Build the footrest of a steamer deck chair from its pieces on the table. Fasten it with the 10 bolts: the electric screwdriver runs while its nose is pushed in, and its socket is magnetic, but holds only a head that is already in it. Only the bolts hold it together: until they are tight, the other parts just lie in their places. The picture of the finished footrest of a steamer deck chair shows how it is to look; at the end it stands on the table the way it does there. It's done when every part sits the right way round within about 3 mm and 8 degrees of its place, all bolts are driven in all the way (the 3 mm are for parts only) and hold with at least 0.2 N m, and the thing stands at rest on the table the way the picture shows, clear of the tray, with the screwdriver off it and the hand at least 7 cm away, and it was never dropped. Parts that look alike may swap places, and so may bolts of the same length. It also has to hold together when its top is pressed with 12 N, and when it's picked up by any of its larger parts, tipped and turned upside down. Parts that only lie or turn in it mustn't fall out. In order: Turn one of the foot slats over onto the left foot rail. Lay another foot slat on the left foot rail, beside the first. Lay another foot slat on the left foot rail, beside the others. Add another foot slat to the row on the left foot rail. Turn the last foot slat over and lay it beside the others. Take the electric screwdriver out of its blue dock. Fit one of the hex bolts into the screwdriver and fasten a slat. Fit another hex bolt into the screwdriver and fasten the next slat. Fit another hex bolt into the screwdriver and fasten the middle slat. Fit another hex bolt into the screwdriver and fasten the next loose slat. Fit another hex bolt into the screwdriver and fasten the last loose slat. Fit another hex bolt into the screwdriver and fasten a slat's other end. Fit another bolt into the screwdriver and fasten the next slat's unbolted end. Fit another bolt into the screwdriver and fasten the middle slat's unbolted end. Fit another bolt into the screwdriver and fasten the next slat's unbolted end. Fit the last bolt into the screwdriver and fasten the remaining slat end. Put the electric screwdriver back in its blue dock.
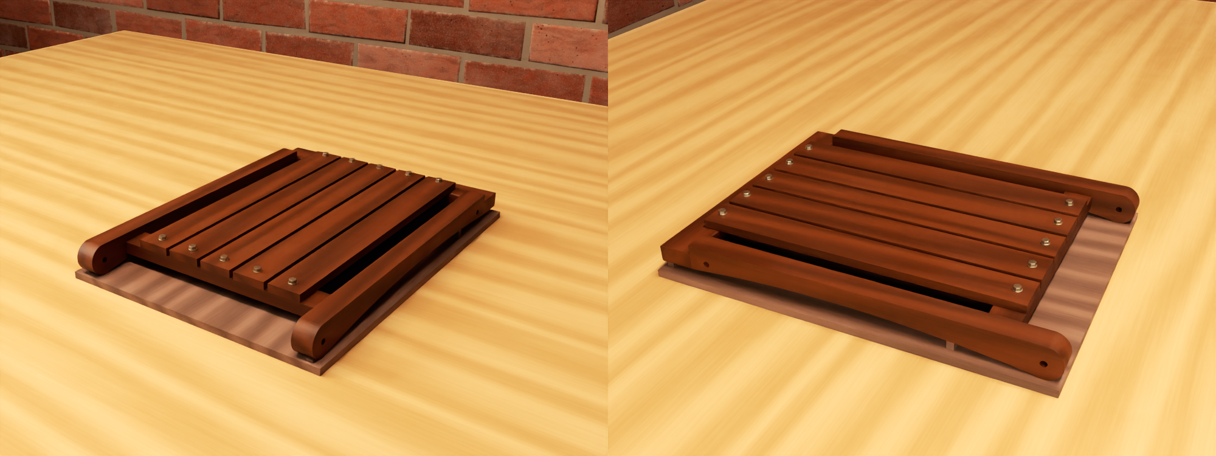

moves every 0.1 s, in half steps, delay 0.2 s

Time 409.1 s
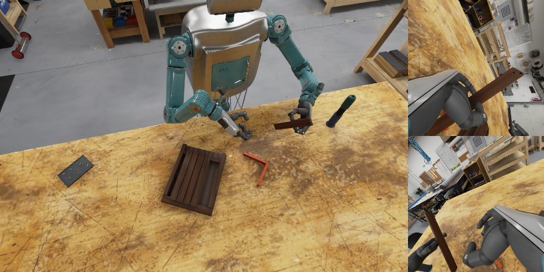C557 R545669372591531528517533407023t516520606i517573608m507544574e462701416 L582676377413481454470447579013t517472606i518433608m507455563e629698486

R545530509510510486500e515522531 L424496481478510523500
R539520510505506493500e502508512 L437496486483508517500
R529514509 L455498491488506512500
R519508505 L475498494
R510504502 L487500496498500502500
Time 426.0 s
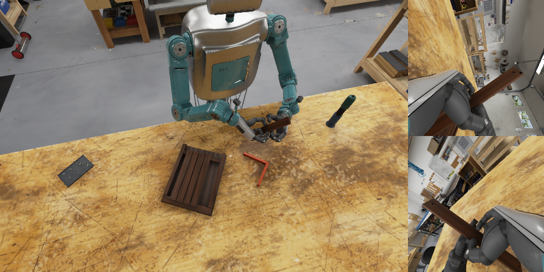C557 R562678374597513521515540409014t517527606i518566607m507545563e467707424 L562674373416456469487460591026t516481606i516425608m507456574e614706479

R445526467477472515500 L535506522501502496500
R436538459470462519500 L532502526499502494500
R429546452464458522500 L530498529499502494500
R427548451462456522500 L525496531499502492500
R429548452462456522500 L522494528499502492500
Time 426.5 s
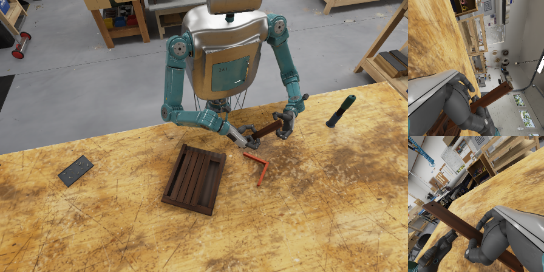C557 R549685368587530539532525409014t517527606i518566607m507545563e450698415 L570675378414459469486460591026t516481606i516425608m507456574e619705485

R431548454462456524500 L518494525499502494500
R432548456462456524500 L513494518499502496500
R432550458462454524500 L510496512
R434550459462454524500 L505498505500502498500
R436550459462456524500t501507498i501494498 L502500502
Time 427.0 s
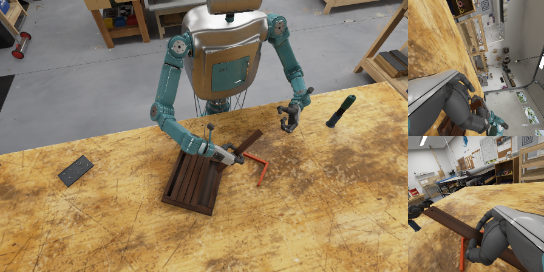C557 R529699356558562552563505423013t517527606i518566607m507545563e447687406 L575674384411464471485462591026t516481606i516425608m507456574e624703491

R434550461462456524500
R431552462461454526500
R435552463462456524500
R441554466466460521500
R454550474473470518500
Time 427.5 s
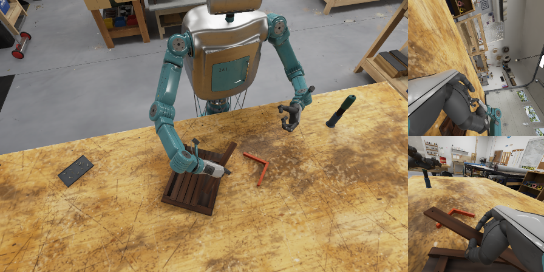C557 R509714345521588543589501454013t517527607i518566607m507545563e450678399 L576674385411465471486462591026t516481606i516425608m507456574e625702491

R468542483480480513500
R484530489489488506500
R493522495
hold
R500504500
